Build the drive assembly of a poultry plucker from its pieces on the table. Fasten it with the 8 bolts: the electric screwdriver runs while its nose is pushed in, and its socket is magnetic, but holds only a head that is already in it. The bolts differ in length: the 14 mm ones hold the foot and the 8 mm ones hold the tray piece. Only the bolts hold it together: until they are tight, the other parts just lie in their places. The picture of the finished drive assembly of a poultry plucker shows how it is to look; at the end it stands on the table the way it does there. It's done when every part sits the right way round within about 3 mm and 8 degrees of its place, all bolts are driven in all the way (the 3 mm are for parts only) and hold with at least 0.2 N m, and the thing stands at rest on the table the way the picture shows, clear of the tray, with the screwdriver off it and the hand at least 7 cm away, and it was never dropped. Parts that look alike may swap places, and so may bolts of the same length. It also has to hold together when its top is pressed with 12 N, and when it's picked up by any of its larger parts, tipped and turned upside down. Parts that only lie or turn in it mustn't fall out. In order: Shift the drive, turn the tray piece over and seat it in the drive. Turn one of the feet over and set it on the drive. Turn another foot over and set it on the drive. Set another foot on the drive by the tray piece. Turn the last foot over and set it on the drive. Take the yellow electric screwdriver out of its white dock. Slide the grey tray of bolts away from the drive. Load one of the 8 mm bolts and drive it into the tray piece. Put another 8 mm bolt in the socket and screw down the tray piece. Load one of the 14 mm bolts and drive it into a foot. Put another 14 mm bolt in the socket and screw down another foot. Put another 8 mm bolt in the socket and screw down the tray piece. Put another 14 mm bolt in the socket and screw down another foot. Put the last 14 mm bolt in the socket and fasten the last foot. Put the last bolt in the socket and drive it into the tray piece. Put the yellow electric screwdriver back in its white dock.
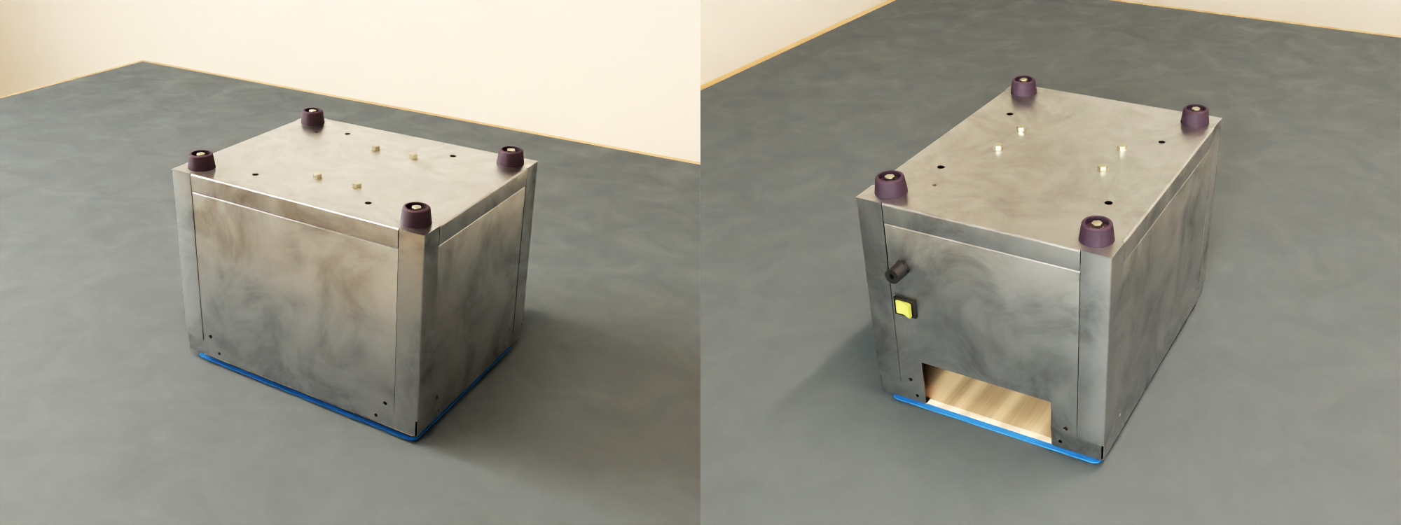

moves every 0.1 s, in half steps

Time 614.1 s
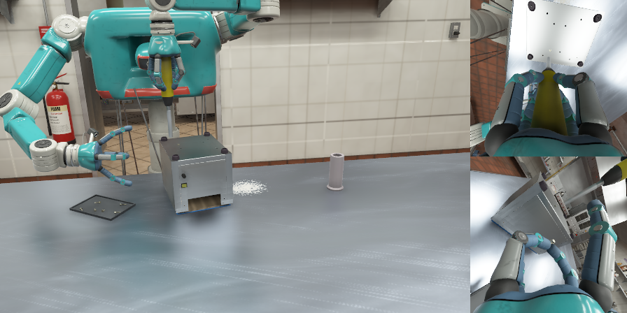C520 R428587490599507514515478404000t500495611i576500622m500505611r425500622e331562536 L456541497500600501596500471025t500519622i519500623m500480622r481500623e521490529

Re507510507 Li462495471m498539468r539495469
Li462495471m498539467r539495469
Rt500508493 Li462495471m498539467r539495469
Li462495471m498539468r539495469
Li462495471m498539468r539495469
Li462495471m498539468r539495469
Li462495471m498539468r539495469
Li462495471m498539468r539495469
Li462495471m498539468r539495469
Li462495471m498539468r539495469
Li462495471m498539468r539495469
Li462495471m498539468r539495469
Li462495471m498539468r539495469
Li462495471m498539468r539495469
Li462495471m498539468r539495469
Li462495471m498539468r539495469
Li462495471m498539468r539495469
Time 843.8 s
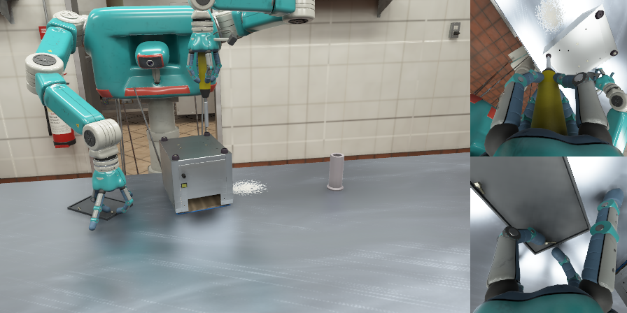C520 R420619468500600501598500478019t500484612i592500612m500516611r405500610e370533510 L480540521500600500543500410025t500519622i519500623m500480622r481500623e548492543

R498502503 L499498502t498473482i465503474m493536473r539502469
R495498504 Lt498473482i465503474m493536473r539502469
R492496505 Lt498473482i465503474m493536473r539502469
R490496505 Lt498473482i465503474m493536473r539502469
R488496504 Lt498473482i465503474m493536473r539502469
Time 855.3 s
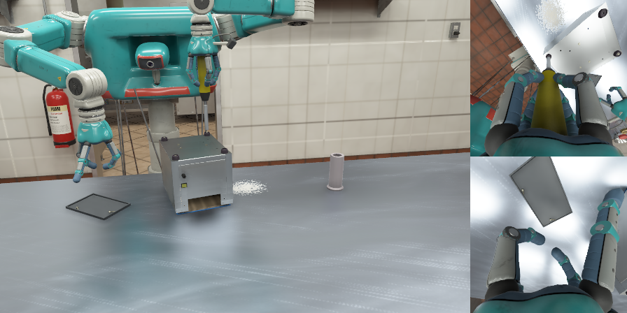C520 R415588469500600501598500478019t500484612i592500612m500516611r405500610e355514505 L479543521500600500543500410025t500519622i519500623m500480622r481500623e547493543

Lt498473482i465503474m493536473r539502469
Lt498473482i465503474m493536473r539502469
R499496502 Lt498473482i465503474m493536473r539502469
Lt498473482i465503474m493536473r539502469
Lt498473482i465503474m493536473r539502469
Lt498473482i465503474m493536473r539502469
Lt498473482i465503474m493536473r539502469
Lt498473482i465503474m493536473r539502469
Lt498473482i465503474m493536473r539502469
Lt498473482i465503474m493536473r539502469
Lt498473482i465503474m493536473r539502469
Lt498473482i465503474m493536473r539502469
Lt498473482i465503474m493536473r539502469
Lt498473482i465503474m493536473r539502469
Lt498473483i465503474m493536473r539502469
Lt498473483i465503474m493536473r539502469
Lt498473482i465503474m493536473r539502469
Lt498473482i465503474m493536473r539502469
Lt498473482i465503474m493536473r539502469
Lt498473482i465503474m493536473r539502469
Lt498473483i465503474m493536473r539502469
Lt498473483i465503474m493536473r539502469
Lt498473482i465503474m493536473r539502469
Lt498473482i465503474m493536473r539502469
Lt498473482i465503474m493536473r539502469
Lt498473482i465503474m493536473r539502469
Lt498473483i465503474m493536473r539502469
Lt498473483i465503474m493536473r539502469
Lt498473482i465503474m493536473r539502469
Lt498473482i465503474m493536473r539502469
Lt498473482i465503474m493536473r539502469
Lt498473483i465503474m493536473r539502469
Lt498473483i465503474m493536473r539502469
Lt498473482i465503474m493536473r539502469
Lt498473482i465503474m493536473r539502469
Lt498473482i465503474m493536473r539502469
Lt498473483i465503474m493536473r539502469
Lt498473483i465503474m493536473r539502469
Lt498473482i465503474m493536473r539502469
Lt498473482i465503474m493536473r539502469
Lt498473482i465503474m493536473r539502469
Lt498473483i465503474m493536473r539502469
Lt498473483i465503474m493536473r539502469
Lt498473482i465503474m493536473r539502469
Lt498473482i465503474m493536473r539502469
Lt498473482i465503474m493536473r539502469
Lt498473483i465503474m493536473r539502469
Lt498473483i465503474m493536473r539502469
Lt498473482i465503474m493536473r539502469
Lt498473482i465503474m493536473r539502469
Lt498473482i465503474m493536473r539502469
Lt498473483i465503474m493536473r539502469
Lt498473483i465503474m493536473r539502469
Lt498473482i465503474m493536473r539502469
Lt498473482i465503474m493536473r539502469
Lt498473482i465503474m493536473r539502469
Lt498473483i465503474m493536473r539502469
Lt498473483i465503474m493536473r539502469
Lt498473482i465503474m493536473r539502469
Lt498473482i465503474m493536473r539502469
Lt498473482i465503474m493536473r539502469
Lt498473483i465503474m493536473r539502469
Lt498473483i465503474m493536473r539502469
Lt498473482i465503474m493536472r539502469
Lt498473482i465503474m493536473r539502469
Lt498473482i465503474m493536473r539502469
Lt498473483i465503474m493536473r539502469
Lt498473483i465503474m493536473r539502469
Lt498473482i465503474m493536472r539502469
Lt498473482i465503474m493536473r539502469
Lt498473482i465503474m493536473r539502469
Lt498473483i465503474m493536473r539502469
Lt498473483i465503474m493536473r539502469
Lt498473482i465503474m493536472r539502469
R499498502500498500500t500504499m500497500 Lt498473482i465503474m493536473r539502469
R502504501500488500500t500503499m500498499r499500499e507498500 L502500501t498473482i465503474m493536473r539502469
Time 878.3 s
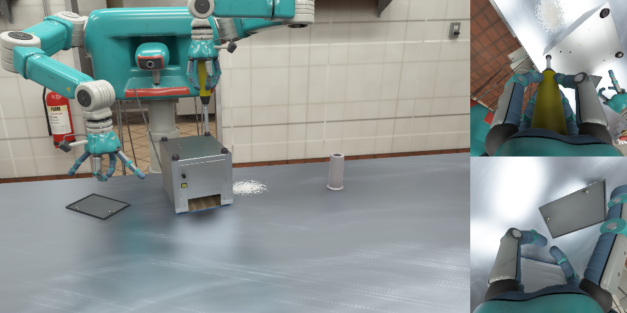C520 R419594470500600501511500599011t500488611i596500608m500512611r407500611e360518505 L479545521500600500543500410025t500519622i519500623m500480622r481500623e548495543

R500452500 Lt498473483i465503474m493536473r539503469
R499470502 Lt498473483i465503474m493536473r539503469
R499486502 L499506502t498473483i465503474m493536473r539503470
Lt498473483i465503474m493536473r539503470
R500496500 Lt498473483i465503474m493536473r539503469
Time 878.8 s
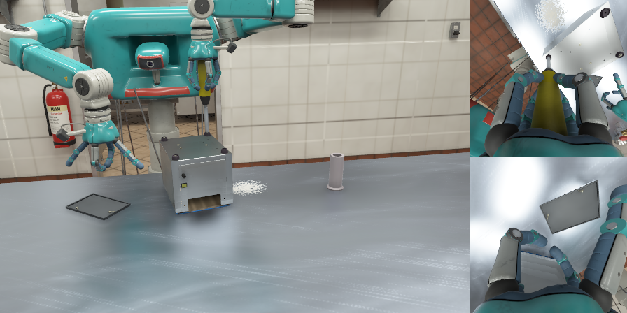C520 R418589470500600501511499599011t500488611i596500608m500512611r407500611e359513504 L479545521500600500543500410025t500519622i519500623m500480622r481500623e547495543

Lt498473483i465503474m493536473r539503469
Lt498473483i465503474m493536473r539503469
L501506503t498473483i465503474m493536473r539503469
Lt498473483i465503474m493536473r539503469
Lt498473483i465503474m493536473r539503469
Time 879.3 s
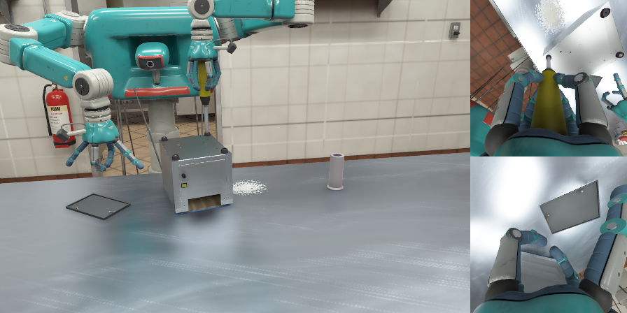C520 R418589470500600501511499599011t500488611i596500608m500512611r407500611e359513504 L479546521500600500543500410025t500519622i519500623m500480622r481500623e547495543

Lt498473483i465503474m493536473r539503469
Lt498473483i465503474m493536473r539503469
Lt498473483i465503474m493536473r539503469
Lt498473483i465503474m493536473r539503469
Lt498473483i465503474m493536473r539503469
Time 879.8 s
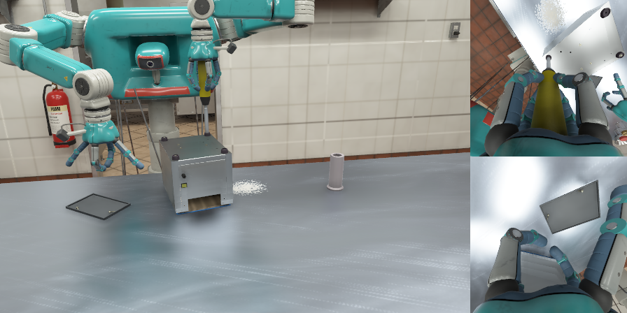C520 R418589470500600501511499599011t500488611i596500608m500512611r407500611e359513504 L479546521500600500543500410025t500519622i519500623m500480622r481500623e548495543

Lt498473483i465503474m493536473r539503469
Lt498473483i465503474m493536473r539503469
L501506503t498473483i465503474m493536473r539503469
Lt498473483i465503474m493536473r539503469
Lt498473483i465503474m493536473r539503470
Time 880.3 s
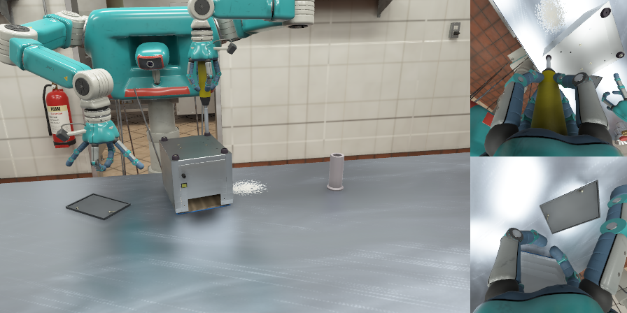C520 R418589470500600501511499599011t500488611i596500608m500512611r407500611e359513504 L479546521500600500543500410025t500519622i519500623m500480622r481500623e548495543

Lt498473483i465503474m493536473r539503469
Lt498473483i465503474m493536473r539503469
Lt498473483i465503474m493536473r539503469
Lt498473483i465503474m493536473r539503470
Lt498473483i465503474m493536473r539503470
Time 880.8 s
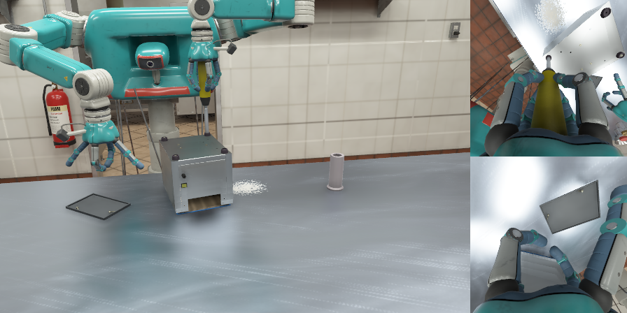C520 R418589470500600501511499599011t500488611i596500608m500512611r407500611e359513504 L479546521500600500543500410025t500519622i519500623m500480622r481500623e548495543

L499504502t498473483i465503474m493536473r539503469
Lt498473483i465503474m493536473r539503469
Lt498473483i465503474m493536473r539503469
Lt498473483i465503474m493536473r539503469
Lt498474483i465503474m493536473r539503470
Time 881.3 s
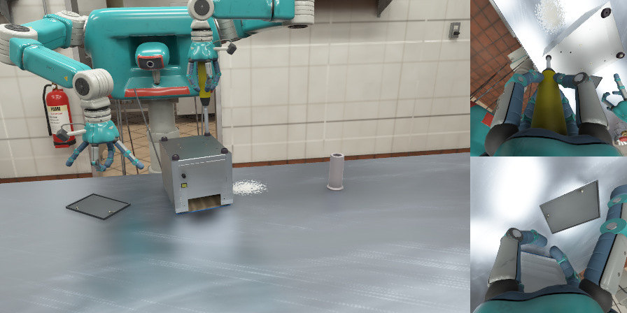C520 R418589470500600501511499599011t500488611i596500608m500512611r407500611e359513504 L479546521500600500543500410025t500519622i519500623m500480622r481500623e547495543

L499504502t498474483i465503474m493536473r539503470
Lt498473483i465503474m493536473r539503470
Lt498473483i465503474m493536473r539503469
L501504503t498473483i465503474m493536473r539503469
Lt498474483i465503474m493536473r539503469
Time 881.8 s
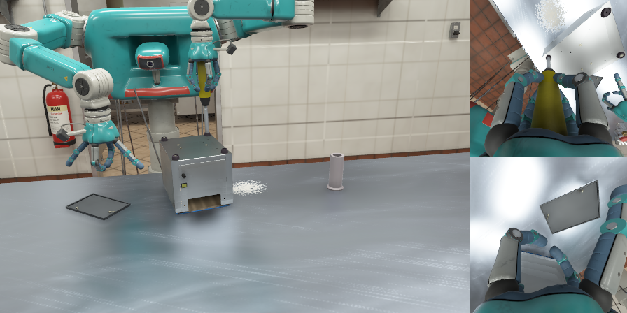C520 R418589470500600501511499599011t500488611i596500608m500512611r407500611e359513504 L479546521501600500543500410025t500519622i519500623m500480622r481500623e547495543

Lt498474483i465503474m493536473r539503470
Lt498473483i465503474m493536473r539503470
Lt498473483i465503474m493536473r539503470
Lt498473483i465503474m493536473r539503469
Lt498474483i465503474m493536473r539503469
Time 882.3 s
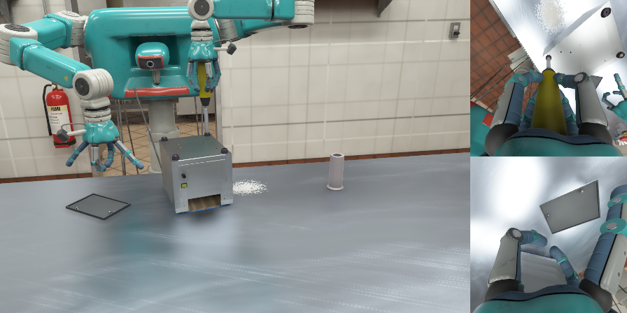C520 R418589470500600501511499599011t500488611i596500608m500512611r407500611e359513504 L479546521501600500543500410025t500519622i519500623m500480622r481500623e547495543

Lt498474483i465503474m493536473r539503469
Lt498473483i465503474m493536473r539503470
Lt498473483i465503474m493536473r539503470
Lt498473483i465503474m493536473r539503469
Lt498474483i465503474m493536473r539503469
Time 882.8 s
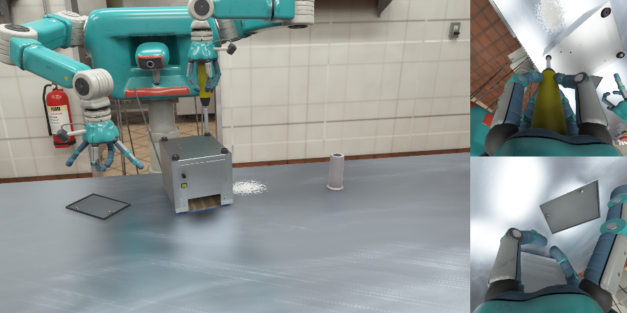C520 R418589470500600501511499599011t500488611i596500608m500512611r407500611e359513504 L479546521500600500543500410025t500519622i519500623m500480622r481500623e547495543

Lt498474483i465503474m493536473r539503470
Lt498473483i465503474m493536473r539503470
Lt498473483i465503474m493536473r539503470
Lt498473483i465503474m493536473r539503469
Lt498474483i465503474m493536473r539503469
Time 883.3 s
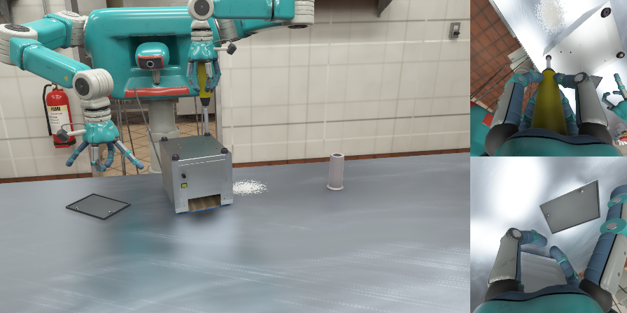C520 R418589470500600501511499599011t500488611i596500608m500512611r407500611e359513504 L479546521500600500543500410025t500519622i519500623m500480622r481500623e547495543

Lt498474483i465503474m493536473r539503470
Lt498473483i465503474m493536473r539503470
Lt498473483i465503474m493536473r539503470
Lt498473483i465503474m493536473r539503469
Lt498474483i465503474m493536473r539503469
Lt498474483i465503474m493536473r539503470
Lt498473483i465503474m493536473r539503470
Lt498473483i465503474m493536473r539503470
Lt498473483i465503474m493536473r539503469
Lt498474483i465503474m493536473r539503469
Lt498474483i465503474m493536473r539503470
Lt498473483i465503474m493536473r539503470
Lt498473483i465503474m493536473r539503470
Lt498473483i465503474m493536473r539503469
Lt498474483i465503474m493536473r539503469
Lt498473483i465503474m493536473r539503470
Lt498473483i465503474m493536473r539503470
Lt498473483i465503474m493536474r539503470
Lt498473483i465503474m493536473r539503469
Lt498473483i465503474m493536473r539503469
Lt498473483i465503474m493536473r539503470
Lt498473483i465503474m493536473r539503470
Lt498473483i465503474m493536473r539503469
Lt498473483i465503474m493536473r539503469
Lt498473483i465503474m493536473r539503470
Lt498473483i465503474m493536473r539503470
Lt498473483i465503474m493536473r539503469
Lt498473483i465503474m493536473r539503469
Lt498473483i465503474m493536473r539503470
Lt498473483i465503474m493536473r539503470
R502502501500508500500t500495500m500505500 Lt498473483i465503474m493536474r539503470
R502510501500524500500 L501498503t498473483i465503474m493536473r539503469
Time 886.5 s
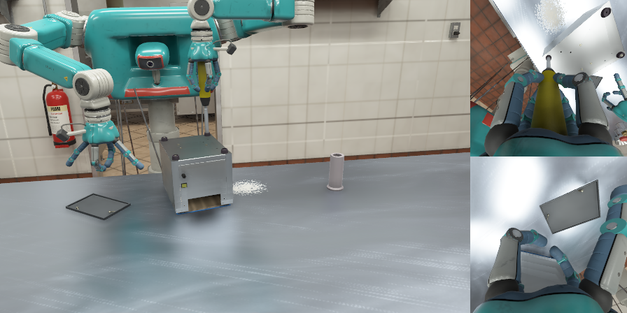C520 R419589470500600501513499599012t500487611i596500608m500512611r407500611e359514504 L479546521500600500543500410025t500519622i519500623m500480622r481500623e547495543

R500524500500548500500 L500490500t498473483i465503474m493536473r539503469
R498540499500572500500 L500482500t498473483i465503474m493536473r539503470
R498550499499592502500 L494474499t498473482i465503474m493536473r539503470
R497554501499602502500m500501500e515530507 L485462493t498472481i465503473m493536473r539503469
R499554502498604499500 L481464493t498472482i465503474m493536473r539503469
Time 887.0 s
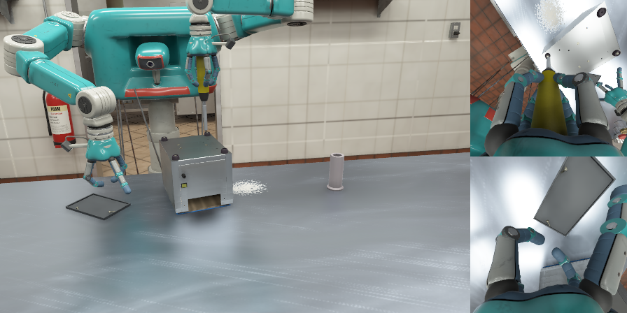C520 R418601469499600501574500568021t500483611i596500608m500517611r407500611e362521505 L478542520500600500543500410025t500519622i519500623m500480622r481500623e546493542

R500556500498602499500 L482476491t498473482i465503474m493536473r539503469
R502554501500588500500 L487486494t498473482i465503473m493536473r539503469
R501550503500566500500 Lt498473482i465503474m493536473r539503470
R499542502500540500500 Lt498472482i465503474m493536474r539503470
R499534502500518500500 Lt498472482i465503474m493536474r539503470
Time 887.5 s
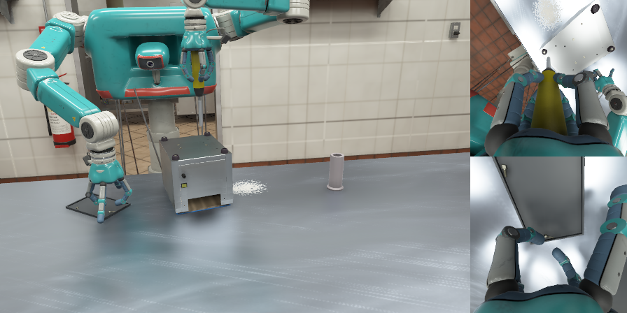C520 R418615469500600501600500504021t500483611i596500608m500517611r407500611e366531508 L475539518500600501543500410025t500519622i519500623m500480622r481500623e543491540

R500524500 L499496502t498472482i465503474m493536473r539503469
R500514500 Lt498473482i465503474m493536473r539503469
R497504501 Lt498473482i465503474m493536473r539503469
R496498502 Lt498473482i465503474m493536474r539503470
R495496501 Lt498472482i465503474m493536474r539503470
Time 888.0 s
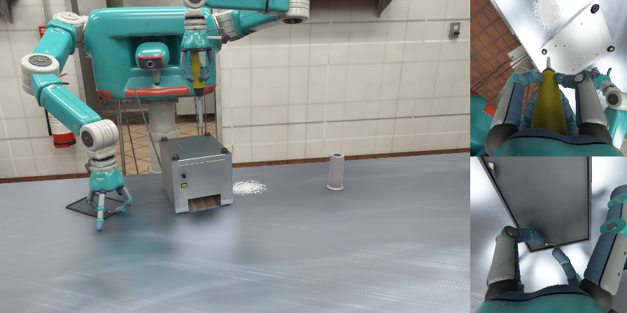C520 R418619469500600501600500502022t500483611i596500608m500518611r407500611e368534510 L475539518500600500543500410025t500519622i519500623m500480622r481500623e543491540

R492494502 Lt498472481i465503473m493536473r539503469
R489494503e490490494 Lt498472482i465503474m493536473r539503469
R487494502m500497499 Lt498473482i465503474m493536473r539503469
R486494501m500495498 Lt498473482i465503473m493536473r539503469
R485494502m500493497 Lt498473482i465503474m493536474r539503470
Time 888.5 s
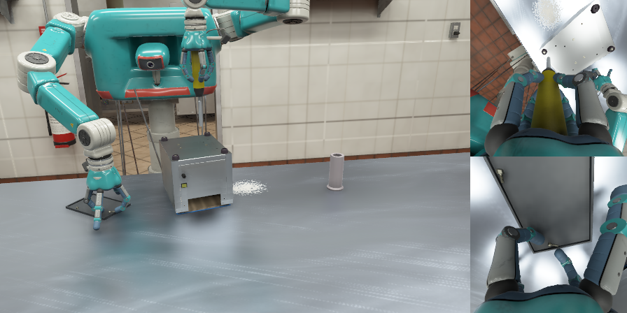C520 R416619469500600501600500502027t500483611i596500608m500523614r407500611e365532509 L475539518500600500543500410025t500519622i519500623m500480622r481500623e543492540

R483496501m500491495 Lt498472482i465503474m493536474r539503470
R483500501m500489494 Lt498472482i465503474m493536474r539503470
R483500501499502502500m500487492 Lt498472482i465503474m493536473r539503469
R482500503m500485492 Lt498473482i465503474m493536473r539503469
R484496504m500484491 Lt498473482i465503474m493536473r539503469
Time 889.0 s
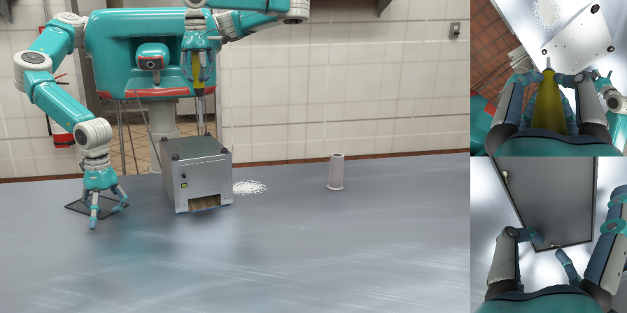C520 R414618468501600501600499501029t500483611i596500608m500525615r407500611e363532508 L475539518500600500543500410025t500519622i519500623m500480622r481500623e543492540

R486490503m500484490 Lt498472482i465503474m493536474r539503470
R491482504m500484490 Lt498472482i465503474m493536474r539503470
R499472502m500501501 Lt498472482i465503474m493536473r539503469
R503472502m500506505 Lt498473482i465503474m493536473r539503469
R502478501m500508505 Lt498473482i465503474m493536473r539503469
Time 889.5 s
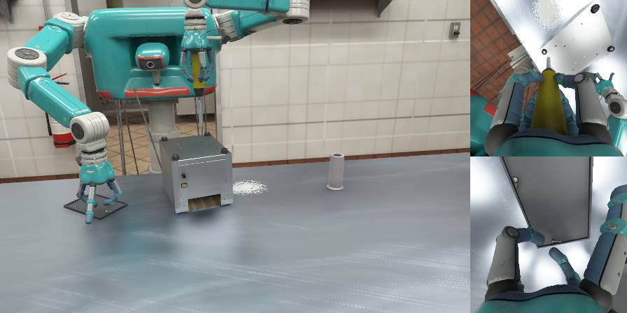C520 R413614469500600501600500501016t500483611i596500608m500512608r407500611e360529507 L475539518500600500543500410025t500519622i519500623m500480622r481500623e543492540

R499486502m500505503 Lt498472482i465503474m493536474r539503470
Lt498472482i465503474m493536474r539503470
Lt498472482i465503474m493536473r539503469
Lt498473482i465503474m493536473r539503469
R501498503 Lt498473482i465503474m493536473r539503469
Lt498472482i465503474m493536474r539503470
Lt498472482i465503474m493536474r539503470
Lt498472482i465503474m493536473r539503469
Lt498473482i465503474m493536473r539503469
Lt498473482i465503474m493536473r539503469
Lt498472482i465503474m493536474r539503470
Lt498472482i465503474m493536474r539503470
Lt498472482i465503474m493536473r539503469
Lt498473482i465503474m493536473r539503469
Lt498473482i465503474m493536473r539503469
Lt498472482i465503474m493536474r539503470
Lt498472482i465503474m493536474r539503470
Lt498472482i465503474m493536473r539503469
Lt498473482i465503474m493536473r539503469
Lt498473482i465503474m493536473r539503469
Lt498472482i465503474m493536474r539503470
Lt498472482i465503474m493536474r539503470
Lt498472482i465503474m493536474r539503470
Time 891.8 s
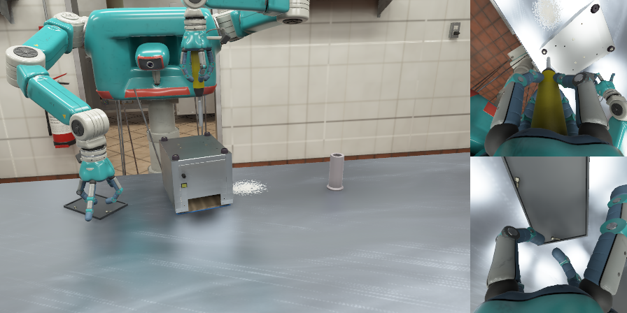C520 R413613469500600501600500501021t500483611i596500608m500517611r407500611e360528507 L475539518500600500543500410025t500519622i519500623m500480622r481500623e543492540

Lt498473482i465503474m493536473r539503469
Lt498473482i465503474m493536473r539503469
Lt498472482i465503474m493536474r539503470
Lt498472482i465503474m493536474r539503470
Lt498472482i465503474m493536474r539503470
Lt498473482i465503474m493536473r539503469
Lt498473482i465503474m493536473r539503469
Lt498472482i465503474m493536474r539503470
Lt498472482i465503474m493536474r539503470
Lt498472482i465503474m493536474r539503470
Lt498473482i465503474m493536473r539503469
Lt498473482i465503474m493536473r539503469
Lt498472482i465503474m493536474r539503470
Lt498472482i465503474m493536474r539503470
Lt498472482i465503474m493536474r539503470
Lt498473482i465503474m493536473r539503469
Lt498473482i465503474m493536473r539503469
Lt498472482i465503474m493536474r539503470
Lt498472482i465503474m493535474r539503470
Lt498472482i465503474m493536474r539503470
Lt498473482i465503474m493536473r539503469
Lt498473482i465503474m493536473r539503469
Lt498472482i465503474m493536474r539503470
Lt498472482i465503474m493535474r539503470
Lt498472482i465503474m493536474r539503470
Lt498473482i465503474m493536473r539503469
Lt498473482i465503474m493536473r539503469
Lt498472482i465503474m493536474r539503470
Lt498472482i465503474m493535474r539503470
Lt498472482i465503474m493536474r539503470
Lt498473482i465503474m493536473r539503469
Lt498473482i465503474m493536473r539503469
Lt498472482i465503474m493536474r539503470
Lt498472482i465503474m493535474r539503470
Lt498472482i465503474m493535474r539503470
Lt498473482i465503474m493536473r539503469
Lt498473482i465503474m493536473r539503469
Lt498472482i465503474m493536474r539503470
Lt498472482i465503474m493535474r539503470
Lt498472482i465503474m493535474r539503470
Lt498473482i465503474m493536473r539503469
Lt498473482i465503474m493536473r539503469
Lt498472482i465503474m493535474r539503470
Lt498472482i465503474m493535474r539503470
Lt498472482i465503474m493535474r539503470
Lt498473482i465503474m493536473r539503469
Lt498472482i465503474m493536473r539503469
Lt498472482i465503474m493535474r539503470
Lt498472482i465503474m493535474r539503470
Lt498473482i465503474m493535474r539503470
Lt498472482i465503474m493536474r539503470
Lt498472481i465503473m493536473r539503469
Lt498472481i465503473m493535473r539503469
Lt498473482i465503474m493535474r539503470
Lt498473482i465503474m493535474r539503470
Lt498472482i465503474m493535474r539503470
Lt498472481i465503473m493535473r539503469
Lt498472482i465503474m493535474r539503469
Lt498473482i465503474m493536474r539503470
R499490502 Lt498473482i465503474m493536474r539503470
R499482502 Lt498472482i465503474m493535474r539503470
R499466502 Lt498472481i465503473m493535473r539503469
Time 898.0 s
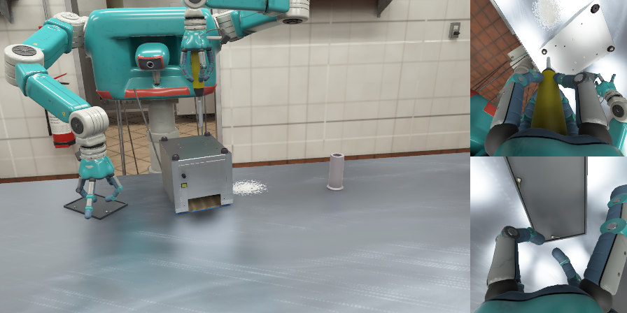C520 R413611469500600501600500501021t500483611i596500608m500517611r407500611e359527507 L475539518500600500543500410025t500519622i519500623m500480622r481500623e543492540

R501450503 Lt498472482i465503474m493535474r539503469
R499438502 Lt498473482i465503474m493535474r539503470
R499434502 Lt498473482i465503474m493535474r539503470
R499436502e488458493 Lt498472482i465503474m493535474r539503470
R501440503 Lt498472481i465503473m493535473r539503469
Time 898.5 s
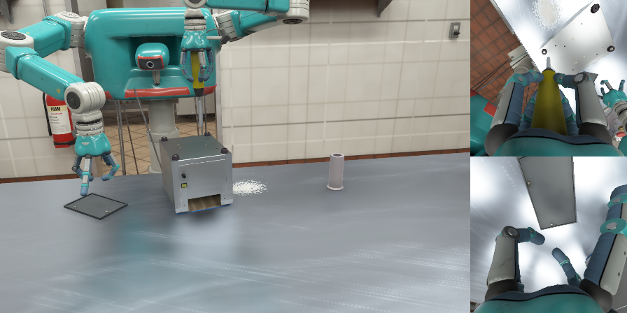C520 R413596469500600501600500501021t500483611i596500608m500517611r407500611e355518505 L475539518500600500543500410025t500519622i519500623m500480622r481500623e543492540

R501450503 Lt498472482i465503474m493535474r539503469
R499464502 Lt498473482i465503474m493535474r539503470
R499478502 Lt498473482i465503474m493535474r539503470
Lt498472482i465503474m493535474r539503470
Lt498472481i465503473m493535473r539503469
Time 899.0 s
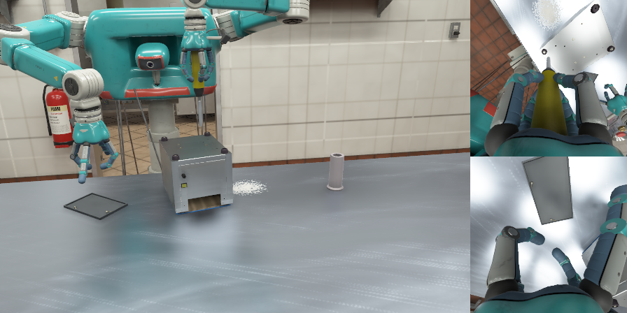C520 R413589469500600501600500501021t500483611i596500608m500517611r407500611e354513505 L475539518500600500543500410025t500519622i519500623m500480622r481500623e543492540

Lt498472482i465503474m493535474r539503469
Lt498473482i465503474m493535474r539503470
Lt498473482i465503474m493535474r539503470
Lt498472482i465503474m493535474r539503470
Lt498472481i465503473m493535473r539503469
Lt498472482i465503474m493535474r539503469
Lt498473482i465503474m493535474r539503470
Lt498473482i465503474m493535474r539503470
Lt498472482i465503474m493535474r539503470
Lt498472481i465503473m493535473r539503469
Lt498472482i465503474m493535474r539503469
Lt498473482i465503474m493535474r539503470
Lt498473482i465503474m493535474r539503470
Lt498472482i465503474m493535474r539503470
Lt498472481i465503473m493535473r539503469
Lt498472482i465503474m493535474r539503469
Lt498473482i465503474m493535474r539503470
Lt498473482i465503474m493535474r539503470
Lt498472482i465503474m493535474r539503470
Lt498472481i465503473m493535473r539503469
Lt498472482i465503474m493535474r539503469
Lt498473482i465503474m493535474r539503470
Lt498473482i465503474m493535474r539503470
Lt498472482i465503474m493535474r539503470
Lt498472481i465503474m493535474r539503469
Lt498472482i465503474m493535474r539503469
Lt498473482i465503474m493535474r539503470
Lt498473482i465503474m493535474r539503470
Lt498472482i465503474m493535474r539503470
Lt498472481i465503474m493535474r539503469
Lt498472482i465503474m493535474r539503469
Lt498473482i465503474m493535474r539503470
Lt498473482i465503474m493535474r539503470
Lt498472482i465503474m493535474r539503470
Lt498472481i465503474m493535474r539503469
Lt498472482i465503474m493535474r539503469
Lt498473482i465503474m493535474r539503470
Lt498473482i465503474m493535474r539503470
Lt498472481i465503473m493535473r539503469
Lt498472481i465503474m493535474r539503469
Lt498472482i465503474m493535474r539503470
Lt498473482i465503474m493535474r539503470
Lt498473482i465503474m493535474r539503469
Lt498472482i465503474m493535474r539503469
Lt498472481i465503473m493535473r539503469
Rt500501500m500499500 Lt498472482i465503474m493535474r539503470
R502502501500490500500t500501499 Lt498473482i465503474m493535474r539503470
R505510503500474500500t500504498i499500501m500495497r498500498 Lt498473482i465503474m493535474r539503470
R509524505498450499500t500506496i497500503m500491494r501500501 Lt498472482i465503474m493535474r539503469
R511538505497424501500t500508495i495500504m500488492r503500503 Lt498472481i465503474m493535474r539503469
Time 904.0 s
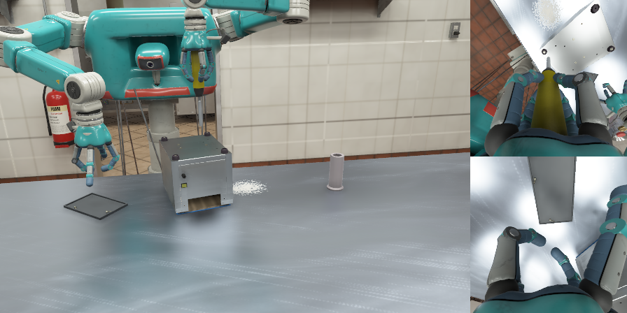C520 R414591469500600501598500521013t500486609i595500609m500513609r407500612e355515505 L475539518500600500543500410025t500519622i519500623m500480622r481500623e543492540

R510548504497404501500i495500504r505500504e521526504 Lt498472481i465503473m493535473r539503469
R507552504497396501500t500505498i495500504m500494497r505500504 Lt498473482i465503474m493535474r539503470
R507554504496394502500t500503500i495500504m500497500r505500503 Lt498473482i465503474m493535474r539503470
R507554507498396503500i494500504m500498501r504500503 Lt498472482i465503474m493535474r539503470
R505550503498410503500t500495505i507500495m500508507r491500492 Lt498472481i465503474m493535474r539503469
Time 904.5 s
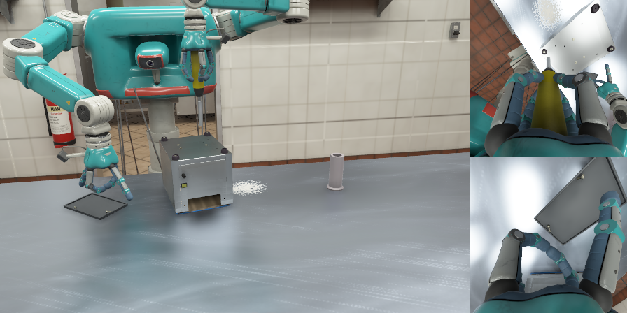C520 R416606470499600498541502591000t500493607i588500615m500504605r414500617e360524506 L475539518500600500543500410025t500519622i519500623m500480622r481500623e543491540

R504550500497432501500 Lt498472482i465503474m493535474r539503469
R502542501497456501500 Lt498473482i465503474m493535474r539503469
R502528501498480499500r493500494e512512503 Lt498473482i465503474m493535474r539503470
R501514503500494500500 Lt498472482i465503474m493535474r539503470
Rr497500497 Lt498472481i465503473m493535473r539503469
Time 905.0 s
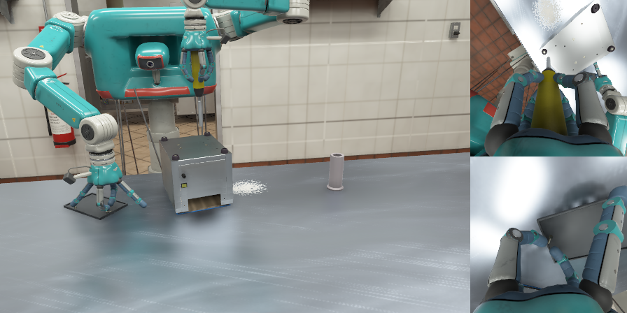C520 R417616469499600497506503600011t500488611i595500610m500512611r405500610e364529508 L475539518500600500543500410025t500519622i519500623m500480622r481500623e543492540

Rr499500499 Lt498472482i465503474m493535474r539503469
R499496502 Lt498473482i465503474m493535474r539503470
Lt498473482i465503474m493535474r539503470
Lt498472481i465503473m493535473r539503469
Lt498472481i465503474m493535474r539503469
Lt498472482i465503474m493535474r539503470
Lt498473482i465503474m493535474r539503470
Lt498473482i465503474m493535474r539503469
Lt498472482i465503474m493535474r539503469
Lt498472481i465503473m493535473r539503469
Lt498472482i465503474m493535474r539503470
Lt498473482i465503474m493535474r539503470
Lt498473482i465503474m493535474r539503470
Lt498472482i465503474m493535474r539503469
Lt498472481i465503474m493535474r539503469
Lt498472481i465503473m493535473r539503469
Lt498472482i465503474m493535474r539503470
Lt498473482i465503474m493535474r539503470
Lt498473482i465503474m493535474r539503470
Lt498472482i465503474m493535474r539503469
Lt498472481i465503474m493535474r539503469
Lt498472481i465503473m493535473r539503469
Lt498472482i465503474m493535474r539503470
Lt498473482i465503474m493535474r539503470
Lt498473482i465503474m493535474r539503470
Lt498472482i465503474m493535474r539503469
Lt498472481i465503474m493535474r539503469
Lt498472481i465503473m493535473r539503469
Lt498472482i464503474m493535474r539503470
Lt498473482i465503474m493535474r539503470
Lt498473482i465503474m493535474r539503470
Lt498472481i465503473m493535473r539503469
Lt498472481i464503474m493535474r539503469
Lt498472482i465503474m493535474r539503470
Lt498473482i465503474m493535474r539503470
Lt498473482i464503474m493535474r539503470
Lt498472482i464503474m493535474r539503469
Lt498472481i464503474m493535474r539503469
Lt498472481i464503473m493535473r539503469
Lt498472482i464503474m493535474r539503470
Lt498473482i464503474m493535474r539503470
Lt498473482i464503474m493535474r539503470
Lt498472481i464503473m493535473r539503469
Lt498472481i464503473m493535474r539503469
Lt498472482i464503474m493535474r539503470
Lt498473482i464503474m493535474r539503470
Lt498472482i464503474m493535474r539503470
Lt498472481i464503473m493535474r539503469
Lt498472481i464503473m493535474r539503469
Lt498472482i464503474m493535474r539503470
Lt498473482i464503474m493535474r539503470
Lt498473482i464503474m493535474r539503470
Lt498472481i464503473m493535474r539503469
Lt498472481i464503473m493535474r539503469
Lt498472481i464503473m493535473r539503469
Lt498473482i464503474m493535474r539503470
Lt498473482i464503474m493535474r539503470
Lt498472482i464503474m493535474r539503470
Lt498472481i464503473m493535474r539503469
Lt498472481i464503473m493535474r539503469
Lt498472482i464503474m493535474r539503470
Lt498473482i464503474m493535474r539503470
Lt498473482i464503474m493535474r539503470
Lt498472481i464503473m493535474r539503469
Lt498472481i464503473m493535474r539503469
Lt498472481i464503473m493535473r539503469
Lt498473482i464503474m493535474r539503470
Lt498473482i464503474m493535474r539503470
Lt498472482i464503474m493535474r539503470
Lt498472481i464503473m493535474r539503469
Lt498472481i464503473m493535474r539503469
Lt498472482i464503474m493535474r539503470
Lt498473482i464503474m493535474r539503470
Lt498473482i464503473m493535474r539503469
Lt498472481i464503473m493535474r539503469
Lt498472481i464503473m493535474r539503469
Lt498472482i464503474m493535474r539503470
Lt498473482i464503474m493535474r539503470
Lt498472482i464503473m493535474r539503469
Lt498472481i464503473m493535474r539503469
Lt498472481i464503473m493535474r539503469
Lt498472482i464503474m493535474r539503470
Lt498473482i464503474m493535474r539503470
Lt498472482i464503473m493535474r539503469
Lt498472481i464503473m493535474r539503469
Lt498472481i464503473m493535474r539503469
Lt498472482i464503474m493535474r539503470
Lt498473482i464503474m493535474r539503470
Lt498472482i464503473m493535474r539503469
Lt498472481i464503473m493535474r539503469
Lt498472481i464503473m493535474r539503469
Lt498472482i464503474m493535474r539503470
Lt498473482i464503474m493535474r539503470
Lt498472482i464503473m493535474r539503469
Lt498472481i464503473m493535474r539503469
Lt498472481i464503473m493535474r539503469
Lt498472482i464503474m493535474r539503470
Lt498473482i464503474m493535474r539503470
Lt498472482i464503473m493535474r539503469
R499496502500510500500t500495500m500505500 Lt498472481i464503473m493535474r539503469
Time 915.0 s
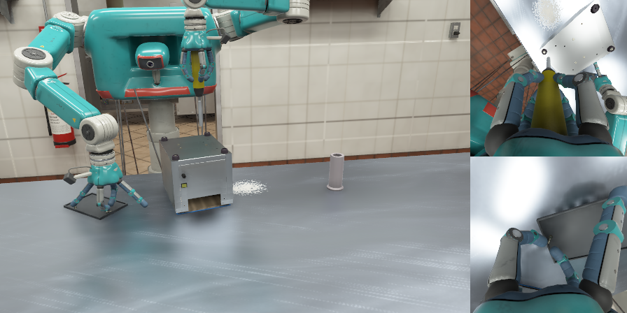C520 R417616470499600497506503600011t500488611i595500610m500512611r404500608e364529508 L475539518500600500543500410025t500519622i519500623m500480622r481500623e543491540

R499494502500526500500 Lt498472481i464503473m493535474r539503469
R499492502501548498500 Lt498472482i464503474m493535474r539503470
R499490502502576497500t500498500 Lt498473482i464503473m493535474r539503470
R499488502502596497500 Lt498472482i464503473m493535474r539503469
R500484500503604499500 Lt498472481i464503473m493535474r539503469
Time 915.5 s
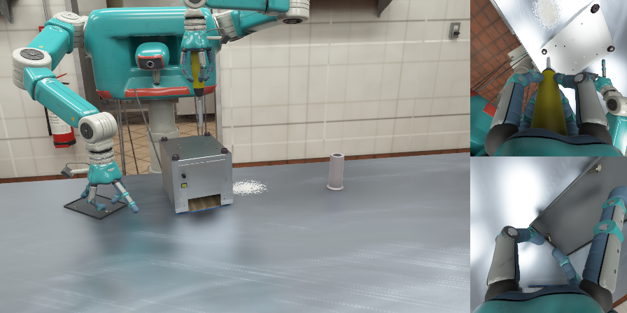C520 R417615470500600499557501582021t500483611i595500610m500517611r404500608e363530508 L475539518500600500543500410025t500519622i519500623m500480622r481500623e543491540

R500488500503602499500e504496498 Lt498472481i464503473m493535474r539503469
R500496500501588498500 Lt498472482i464503473m493535474r539503470
R498508499500564500500 Lt498473482i464503473m493535474r539503470
R498520499502538501500 Lt498472482i464503473m493535474r539503469
R501522503500518500500 Lt498472481i464503473m493535474r539503469
